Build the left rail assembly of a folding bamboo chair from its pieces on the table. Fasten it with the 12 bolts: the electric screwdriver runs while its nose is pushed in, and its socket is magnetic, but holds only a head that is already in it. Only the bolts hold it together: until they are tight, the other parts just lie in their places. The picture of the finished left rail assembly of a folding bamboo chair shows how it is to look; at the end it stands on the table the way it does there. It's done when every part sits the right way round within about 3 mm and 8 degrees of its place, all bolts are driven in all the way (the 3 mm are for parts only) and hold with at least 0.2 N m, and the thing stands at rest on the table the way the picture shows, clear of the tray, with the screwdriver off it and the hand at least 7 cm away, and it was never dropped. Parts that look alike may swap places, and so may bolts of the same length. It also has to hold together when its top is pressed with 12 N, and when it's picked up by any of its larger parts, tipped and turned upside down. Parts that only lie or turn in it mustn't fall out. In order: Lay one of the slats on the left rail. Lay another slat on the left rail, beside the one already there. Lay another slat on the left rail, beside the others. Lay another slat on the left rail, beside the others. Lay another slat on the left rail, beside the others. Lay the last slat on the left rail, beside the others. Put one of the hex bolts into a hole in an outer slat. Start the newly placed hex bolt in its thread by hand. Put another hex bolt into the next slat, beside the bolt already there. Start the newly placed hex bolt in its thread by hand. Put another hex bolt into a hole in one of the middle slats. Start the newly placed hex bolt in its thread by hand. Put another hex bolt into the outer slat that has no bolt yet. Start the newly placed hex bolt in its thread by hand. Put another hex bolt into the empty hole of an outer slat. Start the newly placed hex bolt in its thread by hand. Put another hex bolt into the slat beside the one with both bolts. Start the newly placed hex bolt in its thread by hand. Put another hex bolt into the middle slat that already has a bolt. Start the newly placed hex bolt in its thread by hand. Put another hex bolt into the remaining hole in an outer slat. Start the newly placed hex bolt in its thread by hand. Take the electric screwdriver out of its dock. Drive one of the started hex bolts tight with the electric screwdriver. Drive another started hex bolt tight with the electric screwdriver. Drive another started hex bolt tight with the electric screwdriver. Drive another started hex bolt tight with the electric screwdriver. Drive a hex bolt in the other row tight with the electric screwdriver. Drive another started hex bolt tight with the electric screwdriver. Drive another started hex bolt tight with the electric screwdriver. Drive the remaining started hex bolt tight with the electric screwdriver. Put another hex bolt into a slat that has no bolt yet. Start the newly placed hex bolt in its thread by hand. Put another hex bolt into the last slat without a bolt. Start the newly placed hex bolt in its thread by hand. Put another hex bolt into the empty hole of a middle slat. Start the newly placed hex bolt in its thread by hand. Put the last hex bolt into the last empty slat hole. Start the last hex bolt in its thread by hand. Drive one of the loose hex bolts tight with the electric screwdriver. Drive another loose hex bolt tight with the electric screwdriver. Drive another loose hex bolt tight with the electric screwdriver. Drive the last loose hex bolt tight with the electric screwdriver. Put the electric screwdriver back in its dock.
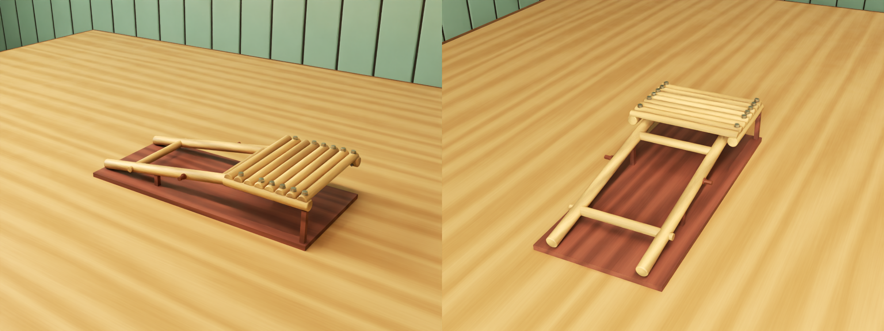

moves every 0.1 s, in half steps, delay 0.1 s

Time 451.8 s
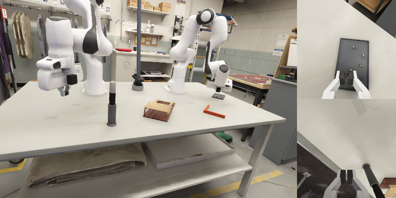C519 R418561410500600501528499596003e406444507 L663588590527578557590501457006e605444584

L448498402483518510500
L448498404483520510500
L448500404485520510500
L446500404485520512500
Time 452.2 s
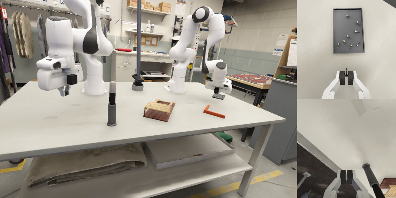C519 R418560410500600501528499596003e406444507 L652587569529585544583500444006e600442584

L446500404485520512500
L448498406485520512500
L446496406484522514500
L441494409486522515500
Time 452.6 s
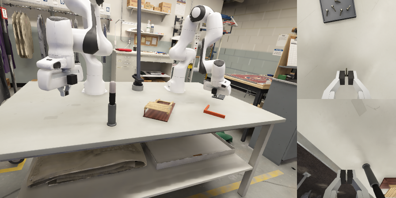C519 R418560410500600501528499596003e406444507 L642587549526592530574501433006e596442582

L437492409486520515500
L435492411486520515500
L435490411486522517500
L435490411486522517500
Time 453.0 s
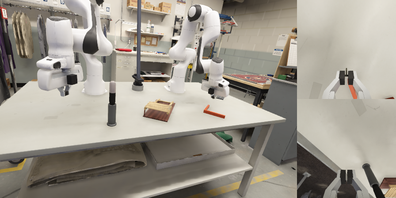C519 R418560410500600501528499596003e406444507 L629585530520596518563501422006e592442580

L435490413488522517500
L435490416488522517500
L432490418488524519500
L430488420490524521500
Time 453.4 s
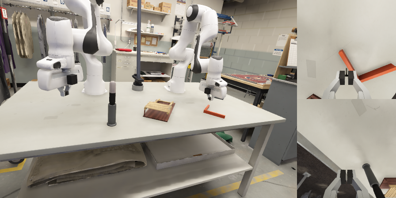C519 R418560410500600501528499596003e406444507 L615583511510599507549501413006e590443576

L428486424492524521500
L424484425492522521500
L421486427492522521500
L417484427492524521500
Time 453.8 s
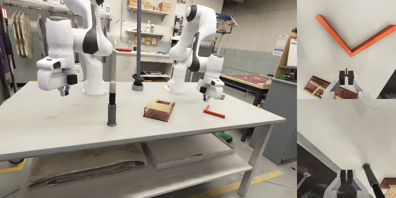C519 R418560410500600501528499596003e406444507 L602581497497600501535502406006e589444572

L413484428494524521500
L411486430496524522500
L411488434495526524500
L411488434497526524500
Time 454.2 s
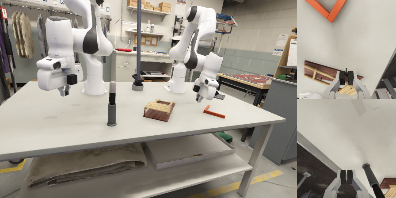C519 R418560410500600501528499596003e406444507 L582577480480598499515502401006e590447567

L408486436497524524500
L406486442499524524500
L406488444501526526500
L408490442501526526500
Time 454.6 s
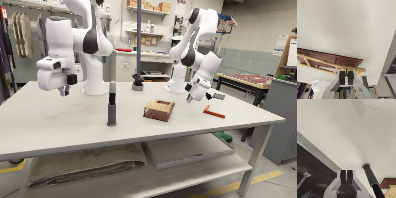C519 R418560410500600501528499596003e406444507 L563574467464593503496501400006e592453559

L412490442501524524500
L417492447504524523500
L429496454504522521500
L443502466504516517500
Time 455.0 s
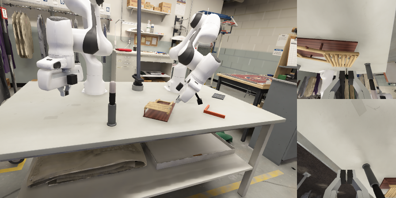C519 R418560410500600501528499596003e406444507 L545572455450586513477501403006e595464548

L458504475503510510500
L475506485501506506500
L487506491
L494504497500500502500
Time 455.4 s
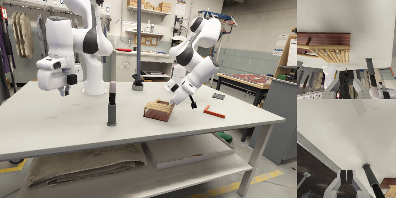C519 R418560410500600501528499596003e406444507 L537573450445582518470501405006e594472541

hold
hold
hold
hold
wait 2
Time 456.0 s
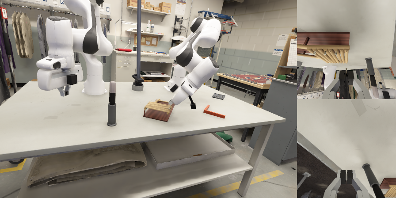C519 R418560410500600501528499596003e406444507 L536573450445581518470501404006e594473541

hold
L502504500
L502510500
L500520500
L498528500
L498530500
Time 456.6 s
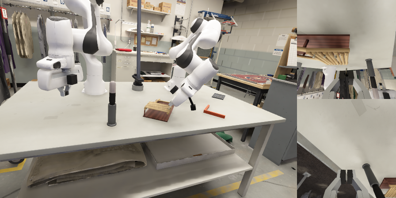C519 R418560410500600501528499596003e406444507 L537576450445581518470501404006e594474540

L502528500
L500520500
L500516500
L498508500
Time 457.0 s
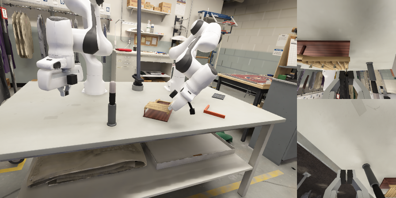C519 R418560410500600501528499596003e406444507 L537581450445581518470501404006e595477539

L500506500
hold
hold
hold
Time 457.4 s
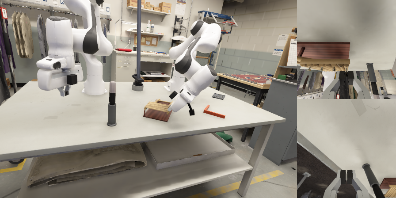C519 R418560410500600501528499596003e406444507 L536582450445581518470501404006e594478538

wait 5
L502500500
L502502500
hold
L500502498
L500502498
L500504500
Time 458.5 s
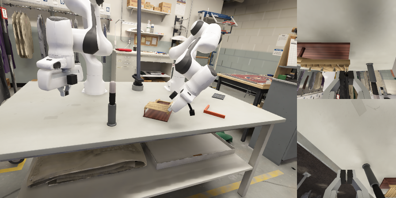C519 R418560410500600501528499596003e406444507 L537582449445581518470501404006e595478538

hold
hold
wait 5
L500502502
hold
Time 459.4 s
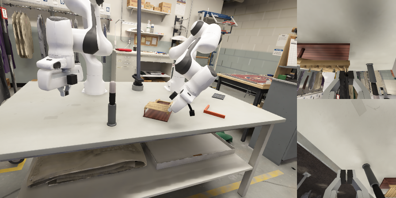C519 R418560410500600501528499596003e406444507 L537583449445581518470501404006e595478538

L500502500
L500502500
L500504500
L500504500
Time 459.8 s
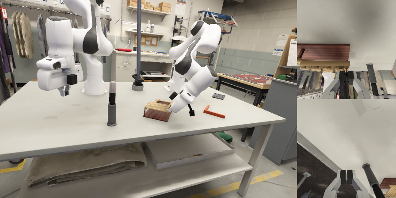C519 R418560410500600501528499596003e406444507 L537583450445581518470501404006e595478538

L500504500
L500504500
L500504500
L500504500
